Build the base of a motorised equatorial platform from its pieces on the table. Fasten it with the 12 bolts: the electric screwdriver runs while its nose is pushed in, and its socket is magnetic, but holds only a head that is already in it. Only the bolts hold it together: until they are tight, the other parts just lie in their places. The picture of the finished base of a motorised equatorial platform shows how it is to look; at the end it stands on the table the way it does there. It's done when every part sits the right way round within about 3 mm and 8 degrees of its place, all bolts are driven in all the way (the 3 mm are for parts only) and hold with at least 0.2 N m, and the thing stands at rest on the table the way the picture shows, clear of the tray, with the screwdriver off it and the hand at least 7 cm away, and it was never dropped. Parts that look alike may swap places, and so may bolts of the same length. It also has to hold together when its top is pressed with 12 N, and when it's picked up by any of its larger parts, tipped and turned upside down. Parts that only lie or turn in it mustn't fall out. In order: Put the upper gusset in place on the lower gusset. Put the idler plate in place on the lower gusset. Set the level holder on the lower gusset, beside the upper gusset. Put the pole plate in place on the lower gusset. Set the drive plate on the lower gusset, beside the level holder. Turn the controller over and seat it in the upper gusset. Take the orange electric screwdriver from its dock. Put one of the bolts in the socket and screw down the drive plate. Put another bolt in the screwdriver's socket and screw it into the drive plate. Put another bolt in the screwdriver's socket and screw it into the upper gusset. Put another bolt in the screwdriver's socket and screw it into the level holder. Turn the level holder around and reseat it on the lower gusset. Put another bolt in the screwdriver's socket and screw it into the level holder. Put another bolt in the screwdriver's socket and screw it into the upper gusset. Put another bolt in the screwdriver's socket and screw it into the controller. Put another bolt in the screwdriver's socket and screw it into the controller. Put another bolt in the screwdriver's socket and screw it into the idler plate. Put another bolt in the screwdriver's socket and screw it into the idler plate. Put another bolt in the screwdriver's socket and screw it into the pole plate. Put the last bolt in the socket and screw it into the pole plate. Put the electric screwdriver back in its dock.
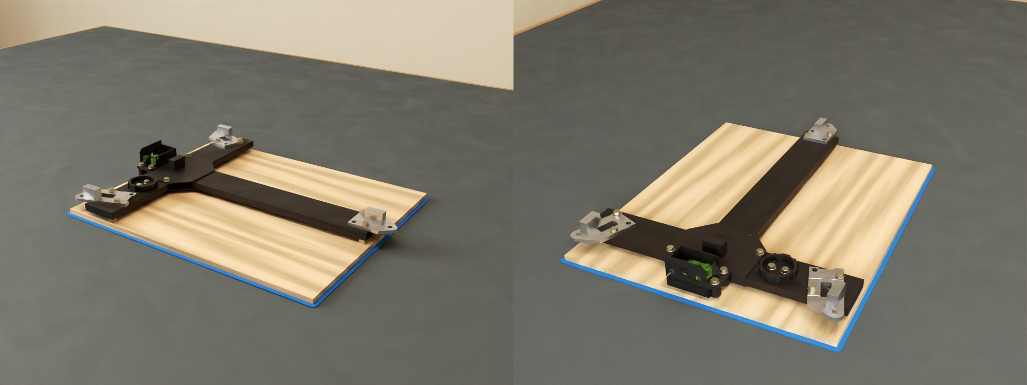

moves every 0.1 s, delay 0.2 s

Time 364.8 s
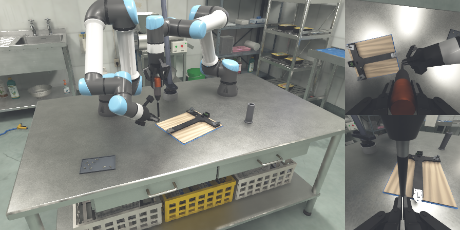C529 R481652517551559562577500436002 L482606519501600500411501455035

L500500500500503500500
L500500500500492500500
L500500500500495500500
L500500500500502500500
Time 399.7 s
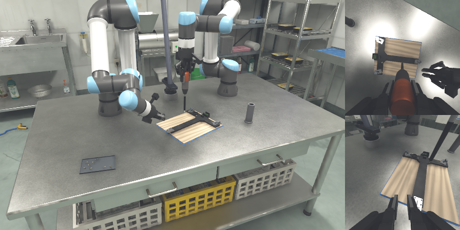C529 R487653523542566562586493449019 L519604534500600500429500429035

R534505533481477500504 L547498519501507499500
R533505532481478500500 L546498519500508499500
R533504530481478500504 L545498518500508499500
R534502530481478500500 L544497518500507499500
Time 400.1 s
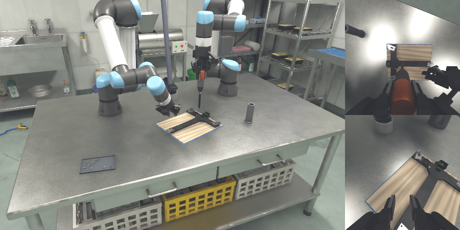C529 R501655537522582553597485483029 L540603541500600499422500437035

R535501529481478499503 L543497518501507499500
R535503529481477499500 L544498518501508499500
R534504529482478499500 L545500517500508499500
R529505527484481500500 L546499516500507499500
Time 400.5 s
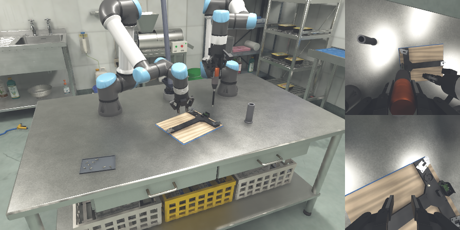C529 R516656550507594533597486522035 L559603550500600499415500447035

R524504523486483500504 L547497517500507499500
R520503518488486499500 L545498517501507499500
R516501513491490499500 L542500516501507499500
R511500508495493499500 L532506512500505499500
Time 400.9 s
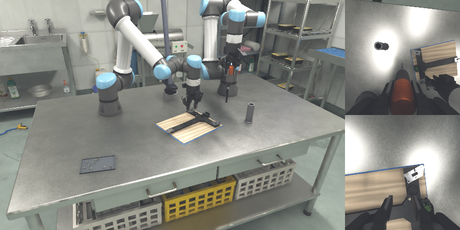C529 R529658561500600510585495553039 L580603557500600499409499458035

R505500504 L518515508
L507518503501501499500
L502515501
L501509500
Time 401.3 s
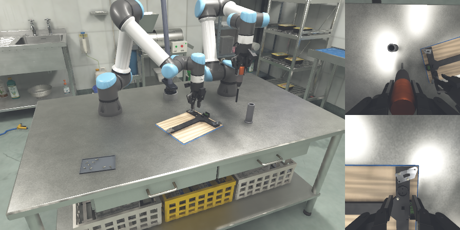C529 R534658565500600501579500562040 L593607563500600499407500464035

hold
hold
hold
hold
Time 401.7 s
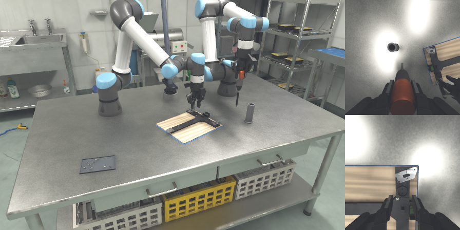C529 R534658565500600501579499562040 L594611563500600500406500465035

hold
hold
hold
hold
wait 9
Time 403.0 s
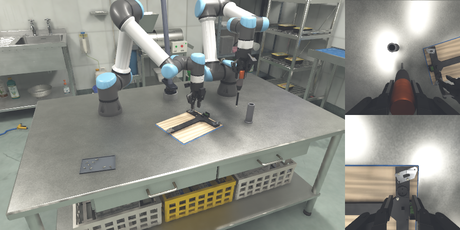C529 R534658565500600501579499562040 L594611563500600500406500465035

hold
hold
hold
hold
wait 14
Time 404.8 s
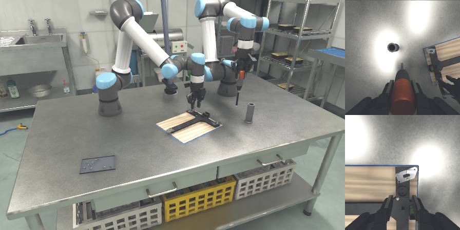C529 R534658565500600501579499562040 L594611563500600500406500465035

hold
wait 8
R500503500
R500508500
R500512500
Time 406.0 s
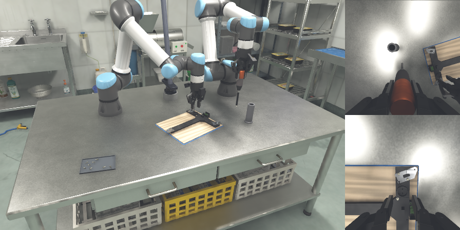C529 R534658565500600501579499562040 L594611563500600500406500465035

R501514499499500500500
R501514499
R500512500
R500507500
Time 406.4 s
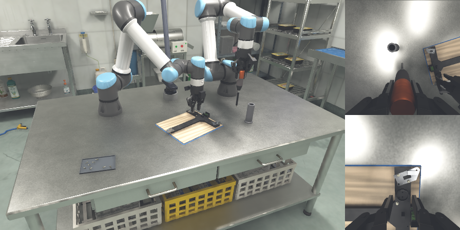C529 R534664565500600500579500562040 L594611563500600500406500465035

R500503500
R500501500500500500461
hold
hold
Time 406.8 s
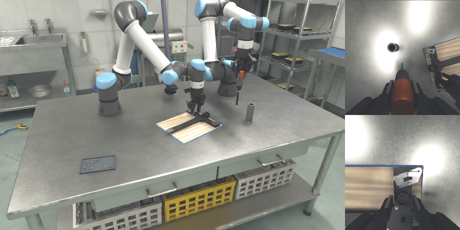C529 R534667565500600500579500562040 L594611563500600500406500465035

hold
hold
hold
hold
hold
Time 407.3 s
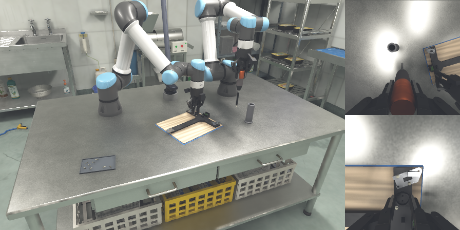C529 R534667565500600500579500562029 L594611563500600500406500465035

hold
hold
hold
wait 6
R500498500
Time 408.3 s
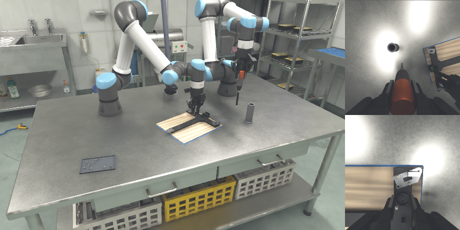C529 R534667565500600500579500562029 L594611563500600500406500465035

R500495501
R499490501500499500500
R499484500500497500500
R500482499500491500500
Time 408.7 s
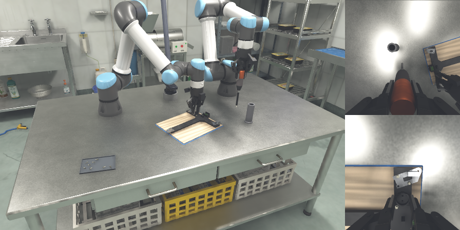C529 R534666565500600500579500562029 L594611563500600500406500465035

R500490499500482501500
R500498500500474501500
R500500500500470500500
R501499500500469500500
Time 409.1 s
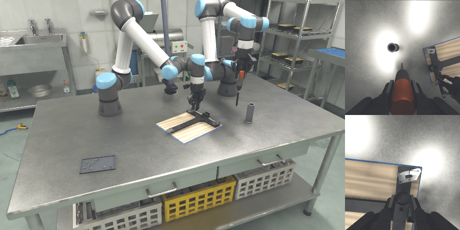C529 R534660565500600500568500573029 L594611563500600500406500465035

R501499500500469500500
R500500500500469500500
R500500500500469500500
R500500500500469500500
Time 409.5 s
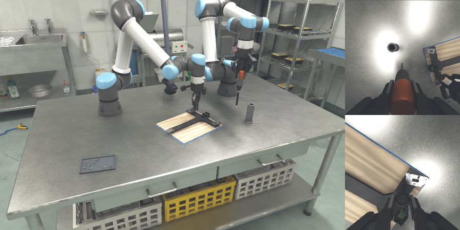C529 R534660565499600500527500596029 L594611563500600500406500465035

R500500500500469500500
R500500500500469500500
R500500500500469500500
R500500500500469500500
